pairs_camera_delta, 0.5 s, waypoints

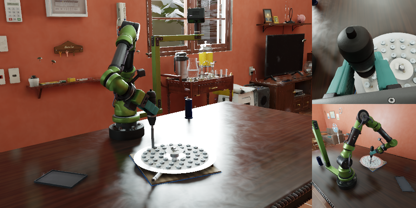R -20 21 1219, 61 47 64, 67 13 -73, 36. Camera 1228, -3 -98 -21

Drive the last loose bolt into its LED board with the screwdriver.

position x=-4 y=-8 z=-3 rotation rx=+0.0 ry=+0.1 rz=-1.6 grip=-10
